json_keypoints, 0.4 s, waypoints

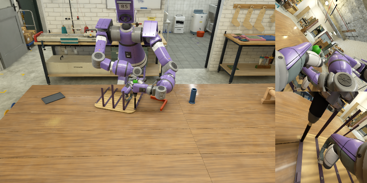R 442 89 789, 1 0 -100, 83 -56 0, 0, tips 18 40 106, 19 51 108, 7 45 64, -10 43 56. L 449 117 961, -76 -65 2, -65 76 -4, 0, tips 35 -65 102, 20 -39 66, 5 -38 66, -10 -36 60. Base. Camera 1575 361 1547, -85 -15 -50, -18 98 2
{"right": {"points": [441.2, 89.1, 908.6, 433.6, 94.7, 788.5, 450.1, 83.5, 788.6], "thumb": [18.3, 39.8, 106.1], "index": [19.4, 50.7, 108.1], "middle": [6.5, 44.8, 63.8], "ring": [-9.9, 42.6, 56.5]}, "left": {"points": [540.4, 195.3, 958.9, 442.8, 124.9, 960.9, 455.8, 109.7, 961.7], "thumb": [34.8, -64.6, 102.4], "index": [20.2, -39.0, 66.1], "middle": [5.3, -38.0, 65.8], "ring": [-9.7, -35.7, 59.7]}, "base": [0.0, 0.0, 0.000]}

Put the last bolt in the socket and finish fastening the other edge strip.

{"right": {"points": [441.1, 89.0, 908.6, 433.5, 94.7, 788.6, 450.0, 83.4, 788.7], "thumb": [18.4, 43.8, 104.2], "index": [20.1, 47.2, 105.7], "middle": [6.5, 44.3, 63.5], "ring": [-9.9, 42.8, 57.1]}, "left": {"points": [540.5, 195.4, 953.4, 442.9, 125.0, 955.0, 455.9, 109.8, 955.8], "thumb": [34.3, -65.7, 101.7], "index": [20.7, -47.0, 58.1], "middle": [5.2, -46.0, 59.7], "ring": [-10.7, -43.7, 54.6]}}
